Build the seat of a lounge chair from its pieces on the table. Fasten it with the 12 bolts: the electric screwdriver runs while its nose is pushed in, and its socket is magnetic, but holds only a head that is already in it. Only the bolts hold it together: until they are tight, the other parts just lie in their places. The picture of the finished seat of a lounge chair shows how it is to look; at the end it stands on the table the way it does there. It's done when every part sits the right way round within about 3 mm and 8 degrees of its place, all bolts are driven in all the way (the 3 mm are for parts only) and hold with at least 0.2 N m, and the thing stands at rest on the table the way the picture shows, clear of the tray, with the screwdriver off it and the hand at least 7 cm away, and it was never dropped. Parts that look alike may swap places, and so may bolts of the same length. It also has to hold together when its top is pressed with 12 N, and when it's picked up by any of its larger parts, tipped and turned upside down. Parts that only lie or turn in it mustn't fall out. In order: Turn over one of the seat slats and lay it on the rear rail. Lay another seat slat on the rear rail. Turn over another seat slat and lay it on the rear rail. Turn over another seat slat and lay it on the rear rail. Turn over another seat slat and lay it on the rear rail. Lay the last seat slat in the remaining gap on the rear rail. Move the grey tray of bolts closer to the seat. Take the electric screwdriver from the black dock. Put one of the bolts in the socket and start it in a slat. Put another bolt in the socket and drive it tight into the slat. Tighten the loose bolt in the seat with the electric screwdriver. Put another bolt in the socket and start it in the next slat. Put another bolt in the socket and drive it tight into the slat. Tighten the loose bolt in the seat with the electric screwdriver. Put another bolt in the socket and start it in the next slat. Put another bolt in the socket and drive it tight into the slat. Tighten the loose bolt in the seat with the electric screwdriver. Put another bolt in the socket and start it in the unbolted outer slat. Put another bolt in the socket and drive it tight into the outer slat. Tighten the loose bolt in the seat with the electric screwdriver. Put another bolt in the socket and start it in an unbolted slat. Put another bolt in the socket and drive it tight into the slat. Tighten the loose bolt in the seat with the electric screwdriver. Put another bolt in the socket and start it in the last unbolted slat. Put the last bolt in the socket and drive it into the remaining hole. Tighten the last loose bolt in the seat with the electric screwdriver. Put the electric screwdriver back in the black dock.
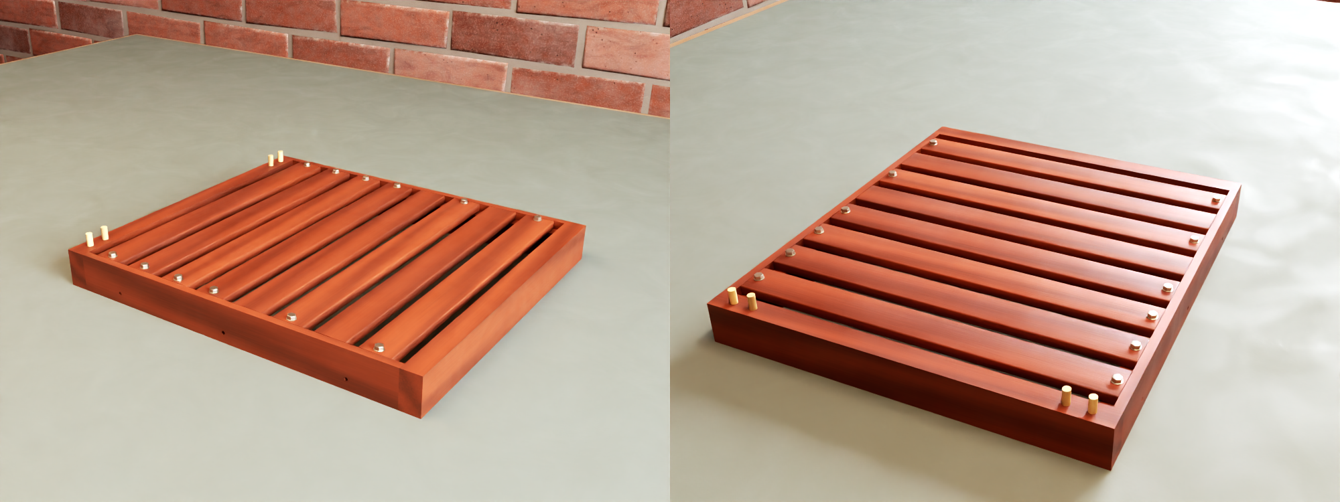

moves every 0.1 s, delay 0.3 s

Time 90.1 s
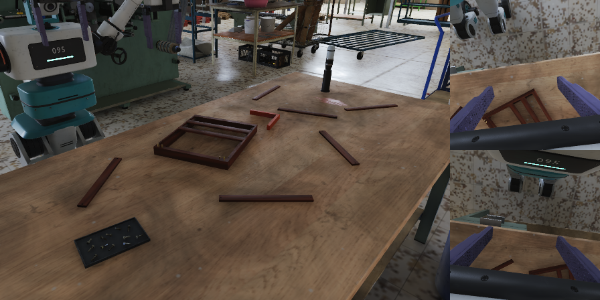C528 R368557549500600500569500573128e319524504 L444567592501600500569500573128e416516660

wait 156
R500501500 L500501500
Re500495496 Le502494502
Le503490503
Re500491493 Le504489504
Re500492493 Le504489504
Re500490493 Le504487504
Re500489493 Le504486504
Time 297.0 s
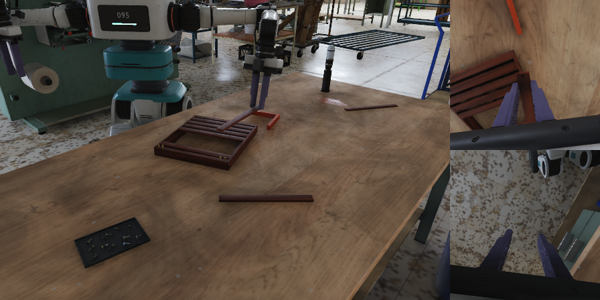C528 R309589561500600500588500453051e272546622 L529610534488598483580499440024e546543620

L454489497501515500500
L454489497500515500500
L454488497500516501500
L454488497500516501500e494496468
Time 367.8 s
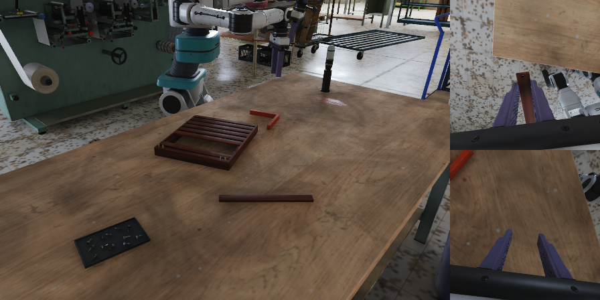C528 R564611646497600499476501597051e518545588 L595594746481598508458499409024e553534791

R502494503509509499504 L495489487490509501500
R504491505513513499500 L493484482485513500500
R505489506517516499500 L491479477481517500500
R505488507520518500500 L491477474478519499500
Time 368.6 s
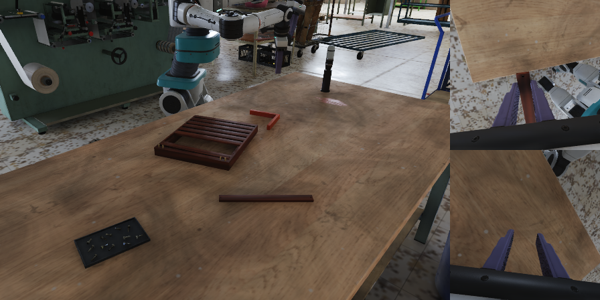C528 R566606649501596527503473596045e510548579 L591584734480597483434474429024e551535796

R506485506523516507500 L490486472476518491500
R505484506522515507500 L491487472477517489500
R505484506522515508500 L491488473477516487500
R506484505523514510500 L491488473476515486500
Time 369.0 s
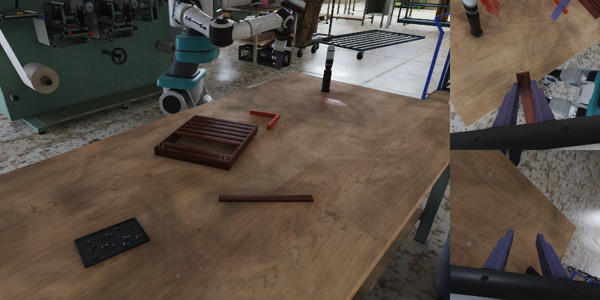C528 R569599652508580559533442574045e501553573 L587575721481586452413463468024e547539801

R506483505524512511500 L491488473477514485500
R505483505524510512500 L491490473477513483500
R505483505524509512500 L491493473477512482500
R505483504524508513500e494513501 L491495475477510481500e489518508
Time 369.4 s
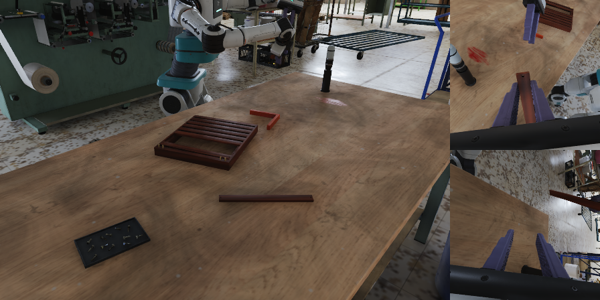C528 R571592654514558580556428542045e493558570 L583570709483569429403477502024e543545806

R505483504524507514500 L491497475477508480500
R504484505523505513500 L491500475479506480500
R505485508521504511500 L492501475481505481500
R506488511517503510500 L493502475483504483500
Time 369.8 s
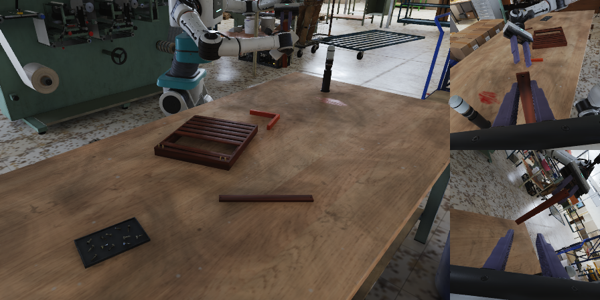C528 R574585656517529594573432508045e490564571 L579566697486546412403510521024e539553809

R506491517513501507500 L494503474487503486500
R505494520508500504500 L495503475491501491500
R505497520504500502500 L496503478495500495500
R504499517 L497503484498500498500
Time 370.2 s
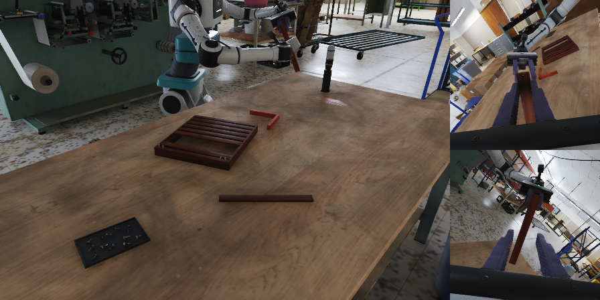C528 R576579660520504598583447486045e490571573 L576567686489524404411541520024e536564809

R502500512 L498503489
R501500507 L499501494
L499500497
hold
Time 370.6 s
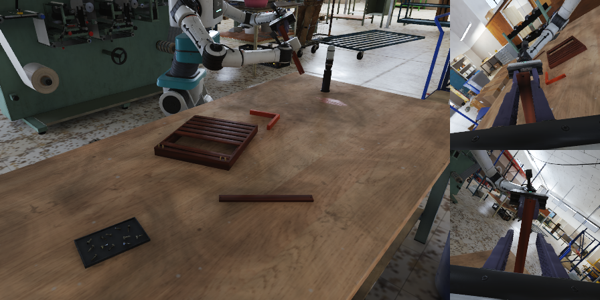C528 R578578668519499598585450483045e493575577 L574569678490518402414549518024e538570804

R500500500
hold
L500500500500500499500
hold
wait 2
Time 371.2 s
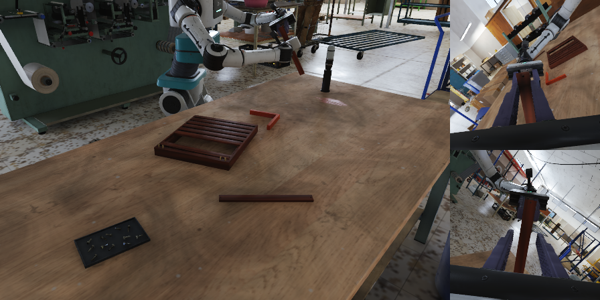C528 R578578670519499598585450483045e494575577 L574569676490518402414549518024e539571803

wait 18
R501500502
R501500504
R502500508
R503499511
R503499512
